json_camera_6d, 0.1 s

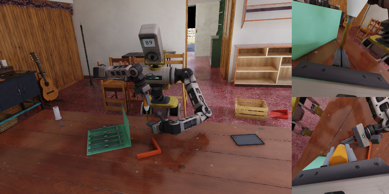R 6 27 1100, 29 83 47, 51 28 -81, 33. L 19 168 1144, -65 0 76, 73 -30 62, 2. Base. Camera 1417, -6 -93 -37
{"right": {"position": [0.006, 0.027, 1.100], "rotation": [0.811, -0.474, 0.341, 0.508, 0.284, -0.813], "gripper": 0.033}, "left": {"position": [0.019, 0.168, 1.144], "rotation": [-0.229, -0.955, -0.189, 0.726, -0.297, 0.620], "gripper": 0.002}, "base": [0.000, 0.000, 0.000]}

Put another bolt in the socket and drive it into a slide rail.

{"right": {"position": [0.006, 0.024, 1.099], "rotation": [0.811, -0.475, 0.342, 0.507, 0.279, -0.815], "gripper": 0.023}, "left": {"position": [0.018, 0.167, 1.144], "rotation": [-0.228, -0.954, -0.193, 0.725, -0.298, 0.621], "gripper": 0.000}, "base": [0.000, 0.000, 0.000]}
